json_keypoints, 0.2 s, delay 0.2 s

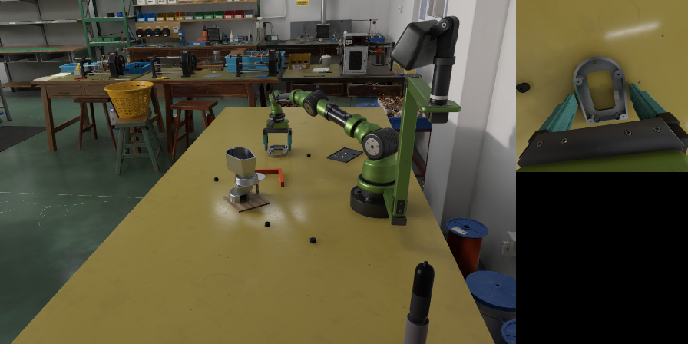R 379 -477 27, 0 0 -100, 100 0 0, 94. Camera 173 1244 648, 16 -91 -39, -99 -16 -4
{"arm": {"points": [379.4, -476.2, 147.2, 322.2, -476.5, 27.4, 436.2, -476.7, 27.1]}}

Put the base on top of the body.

{"arm": {"points": [379.0, -476.9, 136.6, 321.8, -477.2, 16.7, 435.8, -477.4, 16.5]}}
